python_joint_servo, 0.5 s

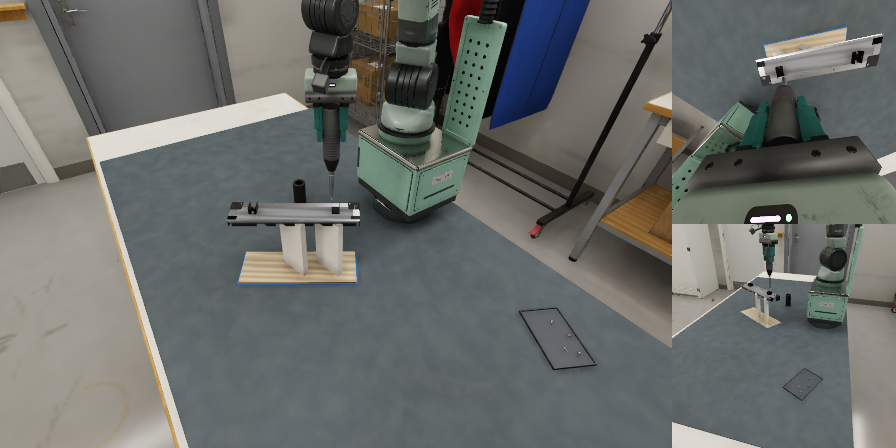R joints -31 3 -11 119 1 58 142, 331 92 1139, 0 0 -100, 84 -54 0, 37. Camera 703 676 1482, -42 -64 -65, -84 55 0
arm.servo_j([-0.544, 0.058, -0.197, 2.073, 0.014, 1.012, 2.486])
arm.gripper.move(0.037)

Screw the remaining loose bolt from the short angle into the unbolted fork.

arm.servo_j([-0.557, 0.064, -0.183, 2.104, 0.017, 0.975, 2.511])
arm.gripper.move(0.001)
